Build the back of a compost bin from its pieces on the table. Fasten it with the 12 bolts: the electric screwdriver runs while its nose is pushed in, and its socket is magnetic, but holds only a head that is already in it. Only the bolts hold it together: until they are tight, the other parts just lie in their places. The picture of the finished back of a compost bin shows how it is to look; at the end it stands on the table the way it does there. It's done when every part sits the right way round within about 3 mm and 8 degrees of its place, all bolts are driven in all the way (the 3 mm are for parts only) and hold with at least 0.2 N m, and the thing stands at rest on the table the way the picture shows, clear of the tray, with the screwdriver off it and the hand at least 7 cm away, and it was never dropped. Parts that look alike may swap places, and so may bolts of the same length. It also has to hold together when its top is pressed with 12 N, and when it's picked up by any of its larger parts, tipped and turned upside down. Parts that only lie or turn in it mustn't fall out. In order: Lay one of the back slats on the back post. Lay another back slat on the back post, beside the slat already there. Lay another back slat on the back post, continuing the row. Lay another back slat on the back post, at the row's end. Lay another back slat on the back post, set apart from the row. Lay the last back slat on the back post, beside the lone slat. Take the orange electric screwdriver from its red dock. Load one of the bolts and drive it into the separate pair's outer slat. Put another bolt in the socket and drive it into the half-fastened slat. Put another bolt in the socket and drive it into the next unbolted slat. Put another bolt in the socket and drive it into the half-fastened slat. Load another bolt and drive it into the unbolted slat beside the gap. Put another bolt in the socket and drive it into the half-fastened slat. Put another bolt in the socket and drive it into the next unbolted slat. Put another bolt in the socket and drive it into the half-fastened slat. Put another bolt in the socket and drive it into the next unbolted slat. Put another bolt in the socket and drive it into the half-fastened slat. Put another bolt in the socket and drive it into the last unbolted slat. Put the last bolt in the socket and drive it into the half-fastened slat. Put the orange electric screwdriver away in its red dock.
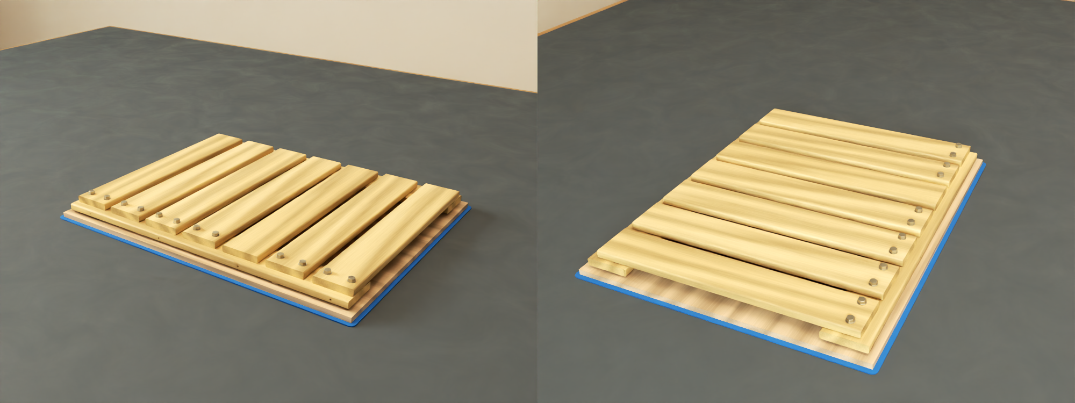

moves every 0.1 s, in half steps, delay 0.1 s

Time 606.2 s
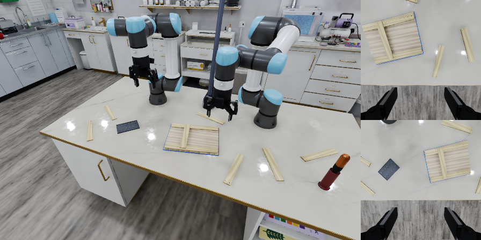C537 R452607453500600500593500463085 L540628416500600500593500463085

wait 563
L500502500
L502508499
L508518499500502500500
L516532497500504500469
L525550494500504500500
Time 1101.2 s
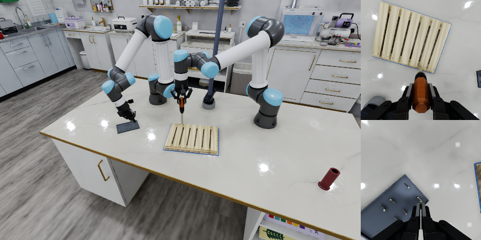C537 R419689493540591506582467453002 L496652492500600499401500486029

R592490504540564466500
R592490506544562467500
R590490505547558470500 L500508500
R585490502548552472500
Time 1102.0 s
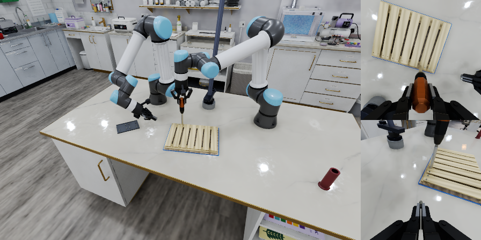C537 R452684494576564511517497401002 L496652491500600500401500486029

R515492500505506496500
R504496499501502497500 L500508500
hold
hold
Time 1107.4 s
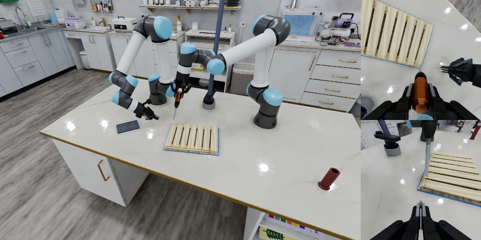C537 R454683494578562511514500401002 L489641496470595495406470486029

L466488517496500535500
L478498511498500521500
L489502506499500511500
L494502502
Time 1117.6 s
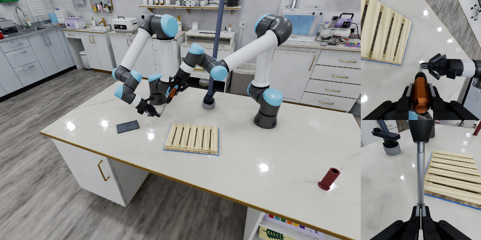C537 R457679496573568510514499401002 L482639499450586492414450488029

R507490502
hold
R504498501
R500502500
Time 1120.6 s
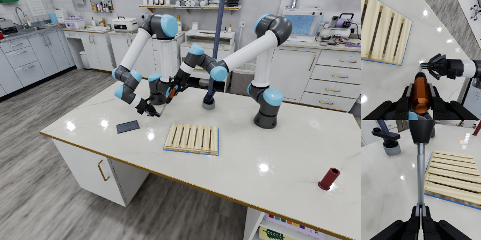C537 R457679496573568510514499401019 L482639499450586492415449488029

hold
R497498499
R493496498
R489490499 L500496500
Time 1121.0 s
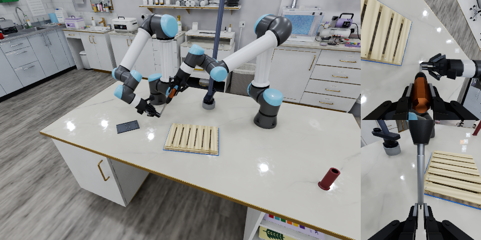C537 R456678496573568510514499401010 L482640499450586492415449488029

R480484498500498500500 L503492501
R471482495496496501500 L509486501
R468490491489490506500 L515484500501500497500
R463500491480482510500 L522488495502500493500
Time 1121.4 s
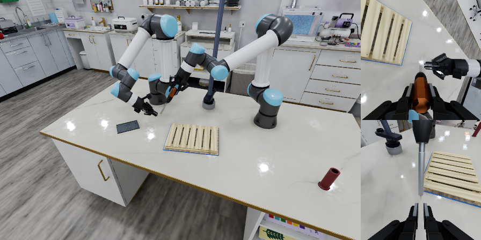C537 R450675495571570510518496402010 L484637499450586492414450488029

R450510489471470515500 L534498489501500485500
R434514485462460518500 L549506482503500476500
R424518484457450524500 L565512473506500467500
R415520483457442529500 L578518469506500458500
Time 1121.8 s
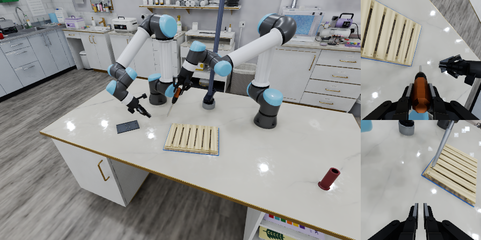C537 R437678492558581508546475415010 L494639496466594495407465487029

R412520480459438530500 L581518470506500458500
R411520478462436531500 L574518474506500460500
R409522479466434532500 L560524479504500467500
R410522480470432533500 L542526487503500478500
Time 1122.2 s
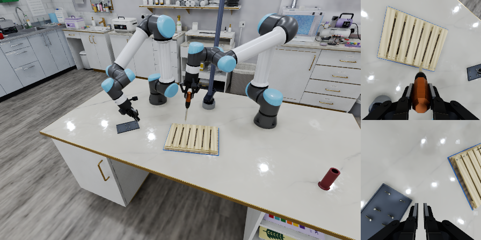C537 R417683487536593505584470456010 L510643490492600499401492486029

R410520480475430533500 L525524492502500487500
R412518480479432532500 L511516496500500494500
R419516482484438530500
R431518486488446527500
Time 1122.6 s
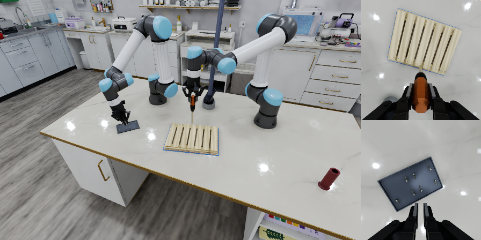C537 R399687483513599502599487507010 L513647489499600500401499486029

R450522489492458521500
R468526493497472516500
R484522495497484511500
R495514497
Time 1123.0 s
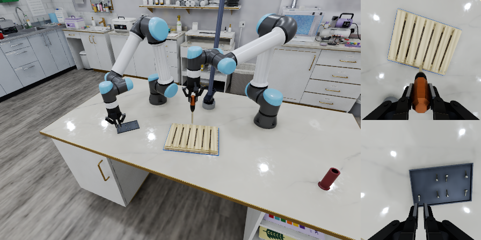C537 R391691481501600500595499530010 L513647489498600500401498486029

hold
hold
R500500500
hold
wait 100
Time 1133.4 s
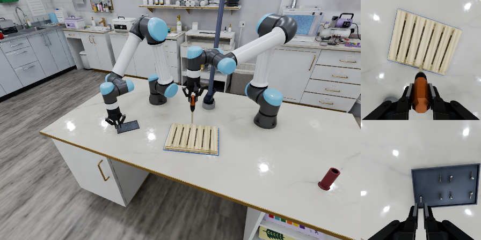C537 R390692481500600500595500530010 L513647489498600500401498486029

hold
hold
hold
hold
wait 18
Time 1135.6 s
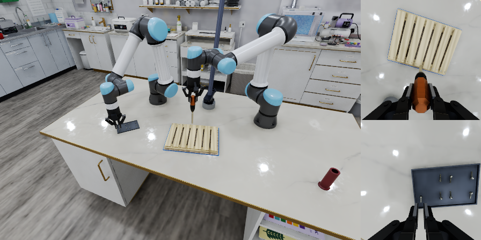C537 R390692481500600500595500530010 L513647489498600500401498486029

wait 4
R500502500500498500500 L500500500
R502508499500494500500 L502504499
R504512501500492500500 L502506499
R504516501500492500500 L502504499
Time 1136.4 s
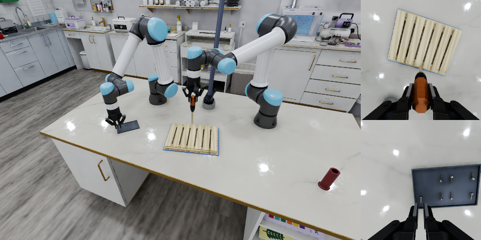C537 R391693481500600500595500533010 L513648489498600500401498486029

R502516499500492500500
R500514500500494500500
R500510500500496500500 L500500500
R500506500
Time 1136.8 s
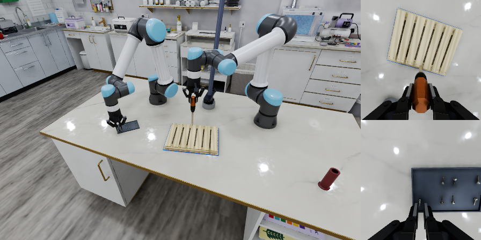C537 R391696481500600500593500538010 L513648489498600500401498486029

R500504500
L501500502
L500502500
R503500501 L500504500
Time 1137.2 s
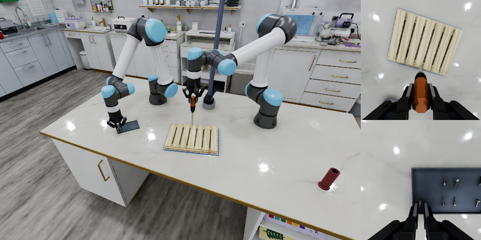C537 R391697481500600500593500538010 L513649489498600500401498486029

R505500503 L500506500
R507502502 L502510499
L502512499
R502506499 L500512500
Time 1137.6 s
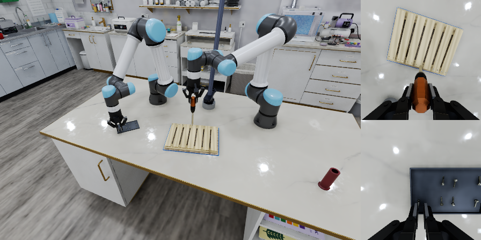C537 R392697481500600500593500538010 L513649489498600500401498486029

R500508500 L500510500
hold
hold
hold
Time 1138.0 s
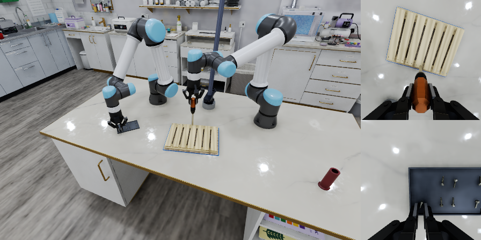C537 R392698481500600500593500538010 L513651489499600499401499486029

R500504500
hold
hold
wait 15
R500504500500500500495
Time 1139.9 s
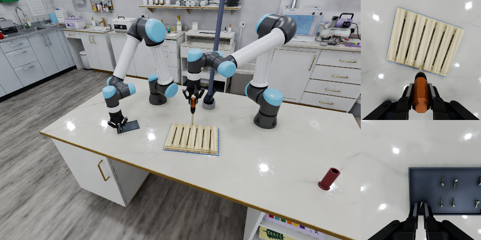C537 R392698481500600500593500538010 L513651489499600499401499486029

R500504500500500500495 L500504500
R500504500500500500494 L500506500
L498510501
R500502500 L498512501
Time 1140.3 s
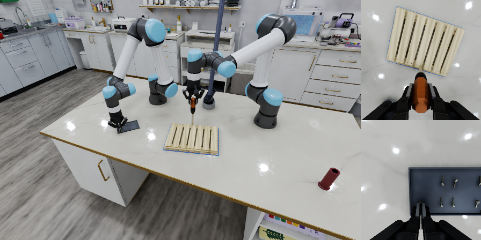C537 R392698481500600500593500538002 L513651489499600499401499486029

R500496500
R500488500 L501508502
R500474500
R503464501501504497500 L500508500
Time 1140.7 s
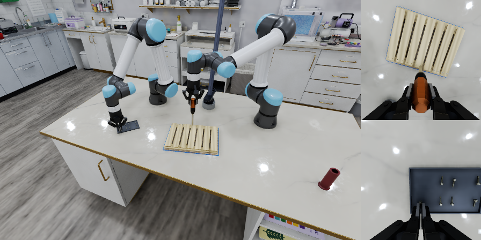C537 R392695482500600500593500538002 L513652489499600499401499486029

R514468504502512493500
R527482506503522489500
R543488509505538482500
R559492513509552474500
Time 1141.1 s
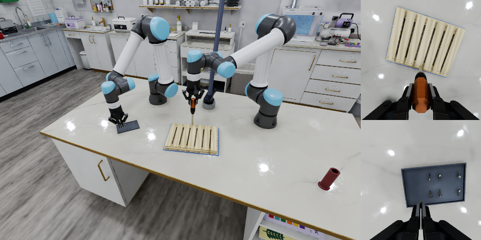C537 R398690483508600501597492521002 L513652489499600499401499486029

R574492514516562470500
R585492515521568466500
R587492516525570467500
R587492516531570465500
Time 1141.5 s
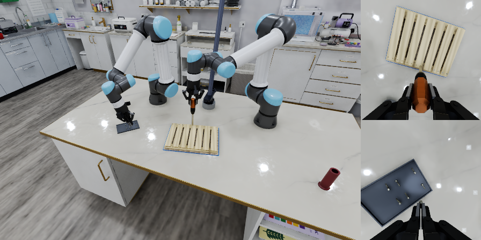C537 R416689486532595505591471470002 L513652489499600499401499486029

R589492516535568466500 L500508500
R590492518540566466500
R587492516544562467500
R586492514548560468500 L500508500
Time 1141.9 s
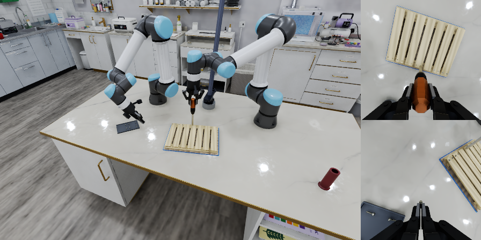C537 R435687490557582508556469423002 L513652489499600500401499486029

R578492515550554472500
R570492515547546475500
R557490513537534478500 L501508502
R545488509529524485500
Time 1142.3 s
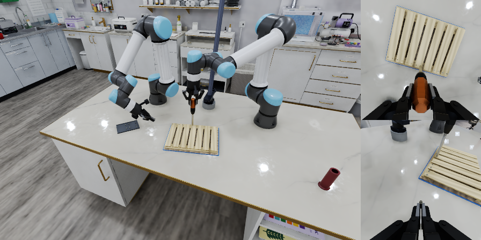C537 R450685493574567511521492403002 L513652489499600499401499486029

R527490506518514490500
R514492506507506496500 L502508499
R507494502
L500508500
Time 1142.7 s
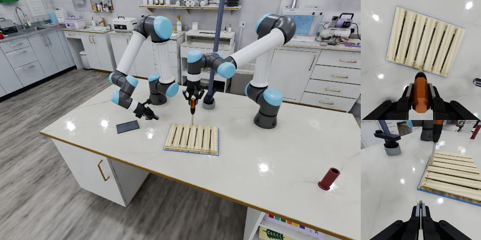C537 R454683494577563511514499401002 L513652489499600499401498486029

R500500500
L500508500
hold
hold
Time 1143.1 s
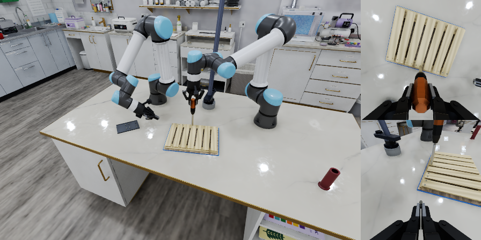C537 R454683494577563511515499401002 L513652489499600500401499486029

hold
hold
L501508502
hold
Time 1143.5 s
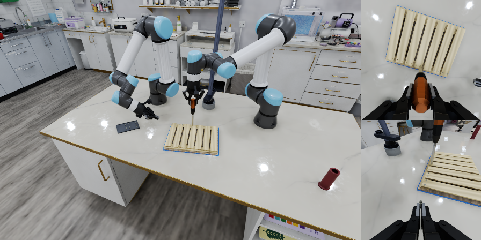C537 R454683494577563511515499401002 L513652489499600499401499486029

hold
L500508500
hold
hold
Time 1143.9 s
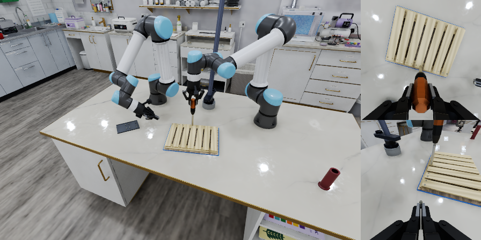C537 R454683494577563511515499401002 L513652489499600499401499486029

hold
hold
hold
hold
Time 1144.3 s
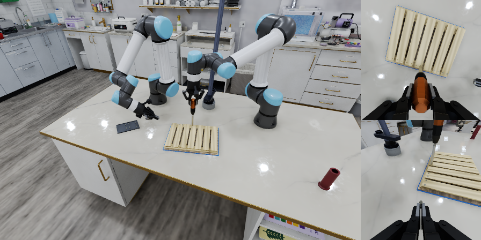C537 R454683494577563511515499401002 L513652489499600499401499486029

hold
L502508499
hold
L500508500
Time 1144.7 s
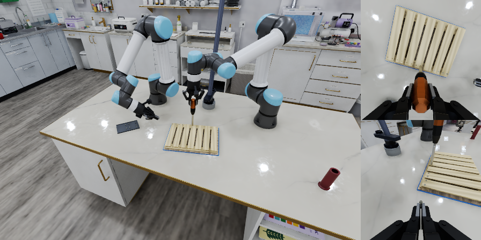C537 R454683494577563511515499401002 L513653489498600500401498486029

hold
hold
hold
hold
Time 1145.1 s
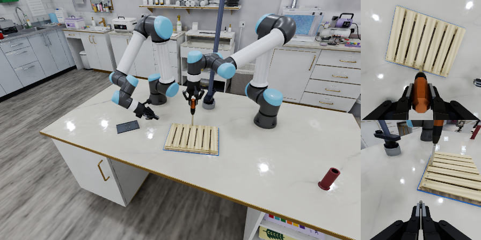C537 R454683494577563511515499401002 L513653489499600499401499486029

hold
hold
hold
hold
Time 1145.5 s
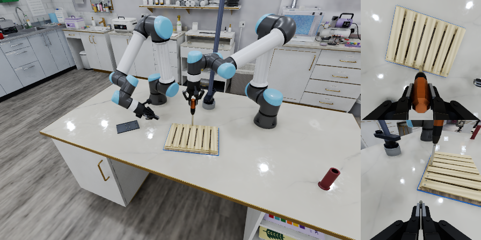C537 R454683494577563511515499401002 L513653489499600499401499485029

hold
hold
hold
hold
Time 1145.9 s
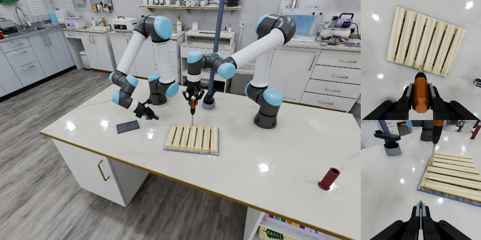C537 R454683494577563511515499401002 L513653489499600499401499486029

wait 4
L500504500
L500498500
L500496500
L500496500
L500494500
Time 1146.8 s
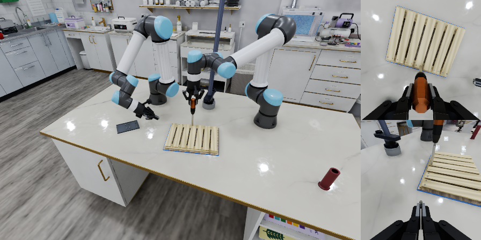C537 R454683494577563511515499401002 L513652489499600499401499486029

L500490500
L500486500
L501482502
L497478503499500503500
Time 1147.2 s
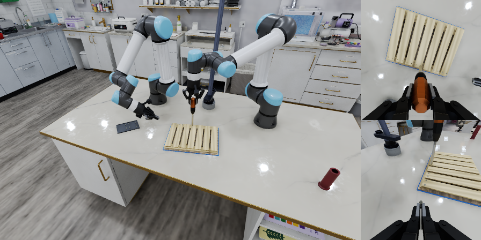C537 R454683494577563511515499401002 L513650489498600500401498486029

L489476504498500507500
L471478509498500513500
L455480516498500521500
L438478522495500531500
